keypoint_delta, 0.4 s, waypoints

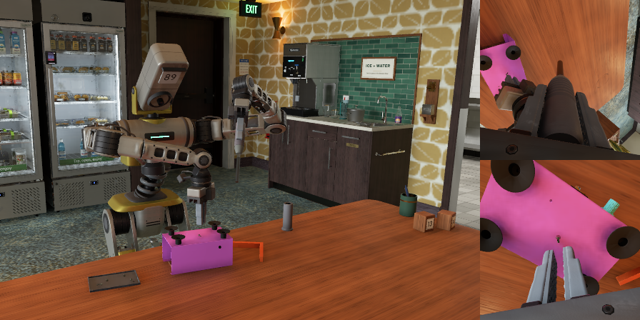R -121 492 1420, 0 100 -1, 37 1 93, 10. L 3 222 1455, -5 83 -56, 1 -56 -83, 32. Base. Camera 1411, 0 20 98, 100 -2 0

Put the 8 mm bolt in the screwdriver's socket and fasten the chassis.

R503545495492500500507500503 L500499500500506508500495492
